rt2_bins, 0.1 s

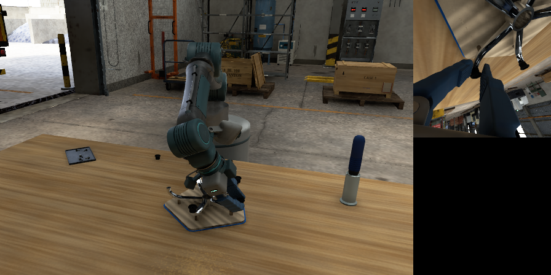R 628 257 821, -47 38 -80, -88 -20 43, 20. Base. Camera 1384 407 1265, -90 -28 -34, -31 95 1

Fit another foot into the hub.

0 128 128 128 128 128 128 147 128 128 128
